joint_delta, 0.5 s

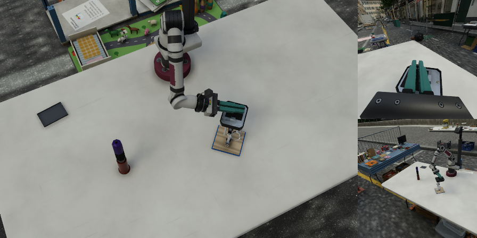R joints 22 36 113 61 89 16, 450 70 228, 44 86 -25, 85 -49 -17, 6. Camera 1059 -482 1519, -45 22 -87, 45 90 -1

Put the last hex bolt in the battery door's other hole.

R498516500510495485494
